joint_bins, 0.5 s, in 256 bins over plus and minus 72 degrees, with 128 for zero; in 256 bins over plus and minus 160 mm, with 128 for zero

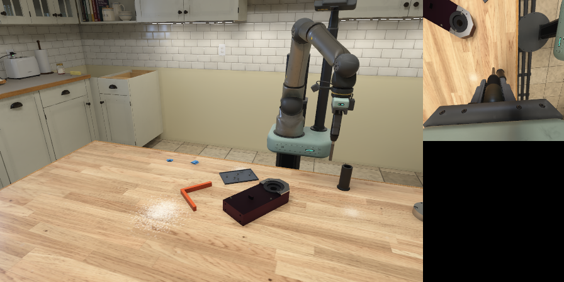R joints -7 15 20 98 -6 68 -61, 476 186 254, 0 -1 -100, -100 0 0, 30. Torso joints 430. Base. Camera 1518 95 608, -87 -32 -38, -34 94 -2

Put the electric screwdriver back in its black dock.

117 132 132 133 125 120 145 0 128 128 128 128
